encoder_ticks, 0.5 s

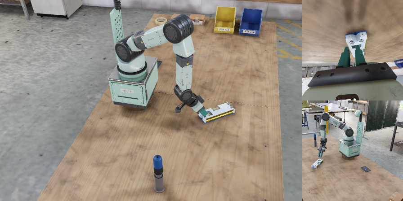R joints 25 51 0 130 -64 -35 0, 406 -94 71, 44 36 -82, -63 78 1, 20. Camera 523 -1309 1183, -24 72 -65, 96 27 -5
2331,2632,2045,3523,1322,1646,2044,20

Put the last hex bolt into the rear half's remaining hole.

2312,2602,2157,3505,1262,1788,2310,17
